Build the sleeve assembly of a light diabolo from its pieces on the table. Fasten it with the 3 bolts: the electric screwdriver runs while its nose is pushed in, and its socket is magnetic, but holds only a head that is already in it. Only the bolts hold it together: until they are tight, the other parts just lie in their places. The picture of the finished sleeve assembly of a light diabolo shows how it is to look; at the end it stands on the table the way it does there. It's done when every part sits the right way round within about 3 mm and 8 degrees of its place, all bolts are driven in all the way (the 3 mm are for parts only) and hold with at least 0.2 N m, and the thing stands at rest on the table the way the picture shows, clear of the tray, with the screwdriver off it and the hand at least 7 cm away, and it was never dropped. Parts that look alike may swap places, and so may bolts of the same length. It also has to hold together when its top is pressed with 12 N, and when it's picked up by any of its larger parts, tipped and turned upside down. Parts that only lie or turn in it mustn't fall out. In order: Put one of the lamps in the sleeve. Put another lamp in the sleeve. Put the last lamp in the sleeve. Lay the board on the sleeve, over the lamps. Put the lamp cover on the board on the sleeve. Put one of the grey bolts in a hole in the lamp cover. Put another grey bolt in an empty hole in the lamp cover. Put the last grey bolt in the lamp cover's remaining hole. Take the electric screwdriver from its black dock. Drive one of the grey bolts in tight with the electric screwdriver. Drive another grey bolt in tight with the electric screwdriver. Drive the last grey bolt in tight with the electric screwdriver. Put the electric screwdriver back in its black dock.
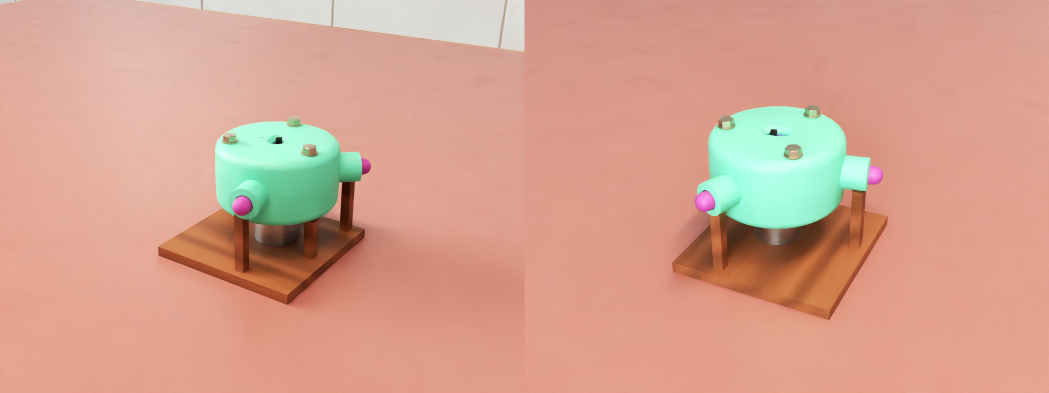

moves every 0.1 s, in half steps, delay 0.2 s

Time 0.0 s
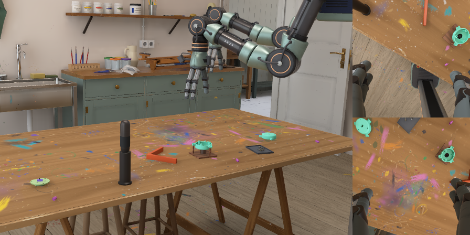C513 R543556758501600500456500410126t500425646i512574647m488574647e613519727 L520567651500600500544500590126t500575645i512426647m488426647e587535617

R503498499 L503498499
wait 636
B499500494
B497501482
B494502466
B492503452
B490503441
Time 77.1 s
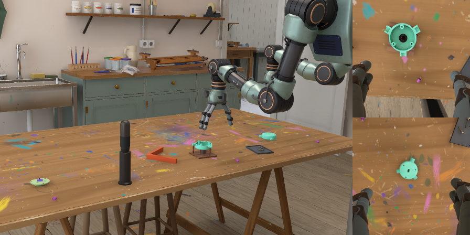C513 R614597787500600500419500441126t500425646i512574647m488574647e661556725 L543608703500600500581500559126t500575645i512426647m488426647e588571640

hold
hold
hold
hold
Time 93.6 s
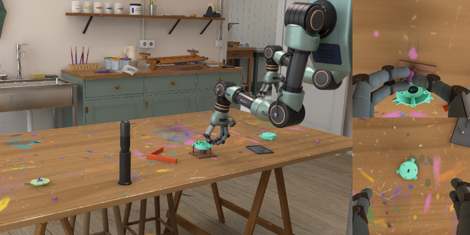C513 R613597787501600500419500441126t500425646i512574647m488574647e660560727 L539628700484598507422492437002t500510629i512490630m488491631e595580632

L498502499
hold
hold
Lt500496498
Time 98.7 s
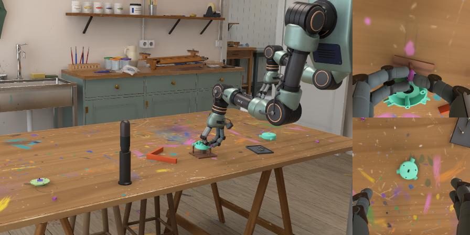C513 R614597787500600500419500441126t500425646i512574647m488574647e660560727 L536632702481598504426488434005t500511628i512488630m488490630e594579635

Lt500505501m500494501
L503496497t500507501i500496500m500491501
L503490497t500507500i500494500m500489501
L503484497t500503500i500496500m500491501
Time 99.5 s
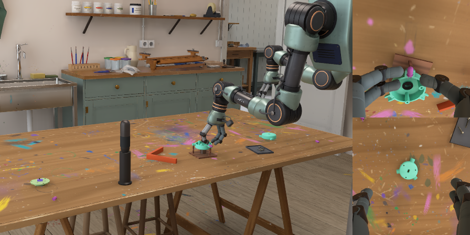C513 R614597787501600500419500441126t500425646i512574647m488574647e660561727 L537628702481598504426488434026t500521629i512480631m488477631e594579635

L500494500m500501500
hold
hold
hold
hold
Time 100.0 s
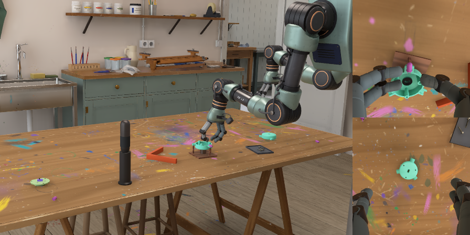C513 R614597787501600500419500441126t500425646i512574647m488574647e660561727 L536627702481598504426488434026t500522629i512479631m488479630e594579635

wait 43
L502498501501502498500
L502500505500502494500
L505504510498502487500
L508506518499502480500
L509508522499502478500
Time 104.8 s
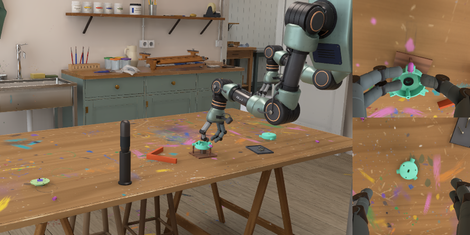C513 R614597787500600500419500441126t500425646i512574647m488574647e660561727 L537627702484599504425490435026t500522629i512479631m488479630e593579636

L509512522499502478500
L506512517498502482500
L505510510500502489500
L503508503
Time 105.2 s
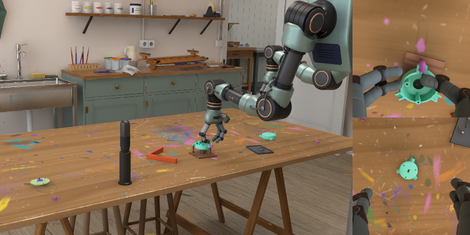C513 R613597787501600500419500441126t500425646i512574647m488574647e660561727 L539630707499600503423501436026t500522629i512479631m488479630e586577640

L503506499501500498500
L501504498
L501502498
L501502498
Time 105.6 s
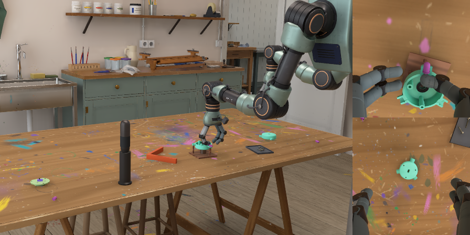C513 R614597787501600500419500441126t500425646i512574647m488574647e660561726 L539631708503600502423504436026t500522629i512479631m488479630e584576642

Lt500501501
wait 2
Lt500501502
L501500498t500502502
L501498498
L501496498t500502502
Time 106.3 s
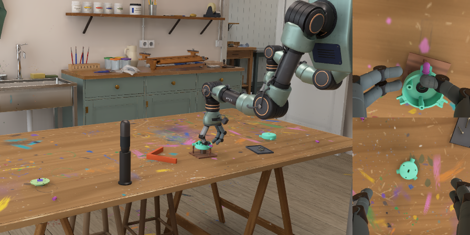C513 R614597787500600500419500441126t500425646i512574647m488574647e660561726 L539632708503600502423503436025t500521628i512479631m488479630e584576642

L499492497t500502502
L499488496
L500484489
L498480482t500499499
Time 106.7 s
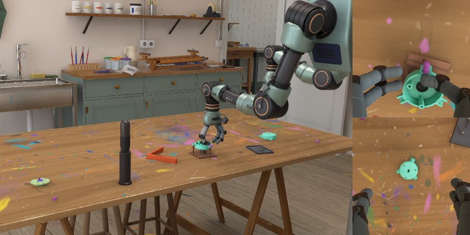C513 R614597787501600500419500441126t500425646i512574647m488574647e660561727 L539631708503600502423504436026t500523630i512479631m488479630e584576642

L496480477
L495482473
L496486475
L495490483
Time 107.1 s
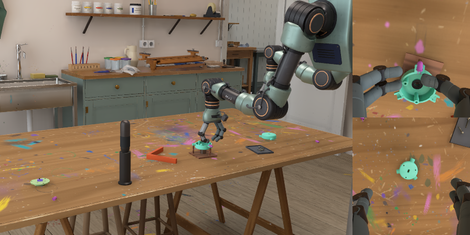C513 R614597787501600500419500441126t500425646i512574647m488574647e660561726 L538627705503600502423503436027t500523630i512479631m488479630e583576639

L497494490
hold
hold
hold
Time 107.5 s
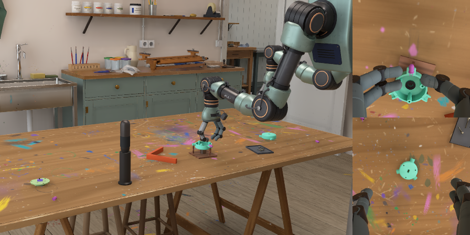C513 R614597787501600500419500441126t500425646i512574647m488574647e660561726 L537626701503600502423504436026t500522630i512479631m488479630e582577636

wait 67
R503500499500502500500t500505500i500495500m500495500
R507502498500510500500t500512500i500488500m500488500
R515508495502522501500t500511500i500489500m500489500
R527516491503540503500t500510499i500490499m500490499
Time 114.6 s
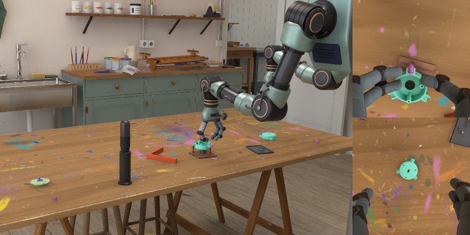C513 R614597787501600500418500442125t500428646i512570647m488570647e660561727 L537626701503600502423504436026t500522630i512479631m488479630e582577636

R538522488503556503500t500507500i500489500m500489500
R548526486503570503500t500506500i500489500m500489500
R550528484502574505500t500505500i500488500m500488500
R553530483502578505500t500506500i500489498m500489498
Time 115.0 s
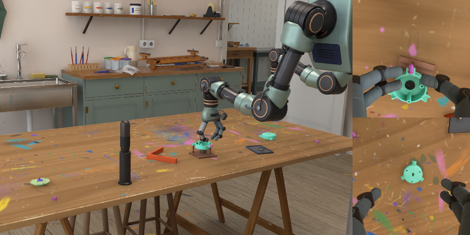C513 R619601786499600502404500471097t500441646i512555647m488555647e665565724 L537626701503600502423504436026t500522630i512479631m488479630e582577636

R552528487502578505500t500507500i500489493m500489493
R550528486502578507500t500508500i500488487m500488487
R552530487501580509500t500509497i500488486m500488486
R550532486501580509500t500509494i500489491m500489491
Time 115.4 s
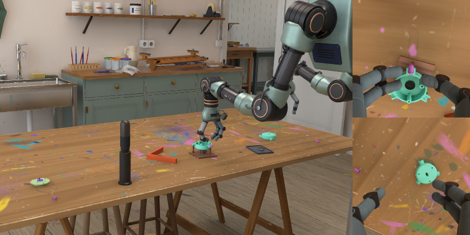C513 R630607783497600505404496526074t500449646i512540642m488540642e675571718 L537626701503600502423504436026t500522630i512479631m488479630e582577636

R547532487501578509500t500509491i500490496m500490496
R547534487499578508500t500511488i500491499m500491499
R548534486498578510500t500511489i500494499m500494499
R550532484500580511500t500509493i500496500m500496500
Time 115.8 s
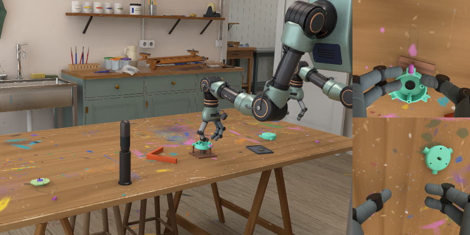C513 R640614780494599508433490574048t500461638i512526631m488526631e687576713 L537626701503600502423504436026t500522630i512479631m488479630e582577636

R549530484500578511500t500507497i500498500m500498500
R548532486498578512500t500505500
R549534488497578514500t500505500
R550534491497578514500t500505500i500499500m500499500
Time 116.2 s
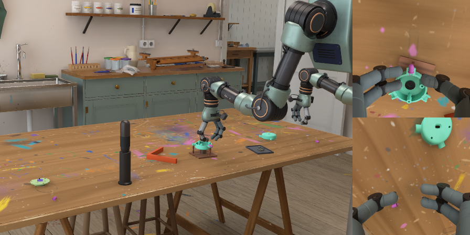C513 R650621777492599512484487598032t500473629i512521631m488521631e699578708 L537626701503600502423504436026t500522630i512479631m488479630e582577636

R549532488497576514500t500505499i500497499m500497499
R550530486497578514500t500506498i500496498m500496498
R549528484497576514500t500500501i500501500m500501500
R546526485497570514500t500498501
